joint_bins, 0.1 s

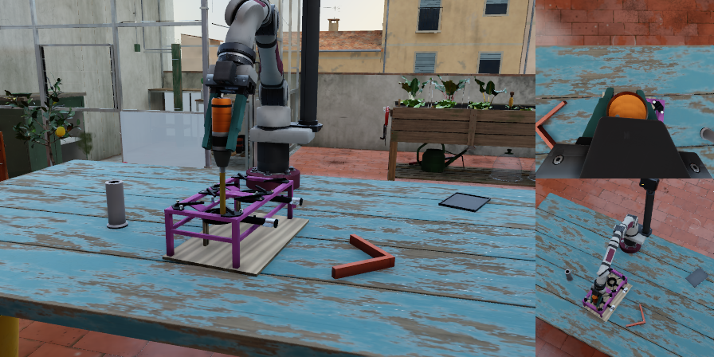R joints -8 47 53 -26 65 0, 620 61 236, 44 -5 -90, -11 -99 1, 34. Camera 1343 339 364, -94 -25 -24, -26 97 1

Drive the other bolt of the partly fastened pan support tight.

128 128 128 128 128 128 0
